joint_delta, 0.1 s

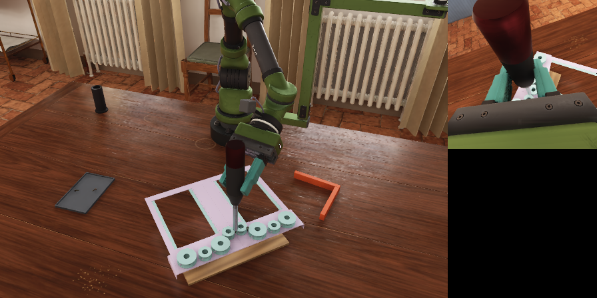R joints -8 17 31 115 -108 55 -77, 480 169 976, 84 -18 -51, -20 -98 1, 38. Camera 1028 359 1478, -76 -30 -58, -35 93 -1

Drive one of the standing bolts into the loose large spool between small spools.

R498499501494503503493490
